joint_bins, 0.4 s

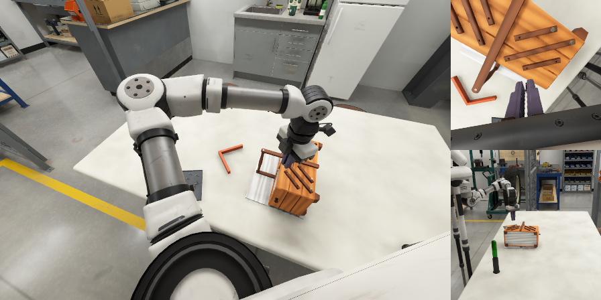R joints -14 106 86 121 74 85 -23, 510 -304 215, 0 0 -100, -99 -11 0, 6. Torso joints 635. Base. Head -16 49. Camera 245 -22 663, 63 -18 -76, -27 -96 0

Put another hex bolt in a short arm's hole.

138 124 135 124 134 128 122 7 129 128 128 128 128 128
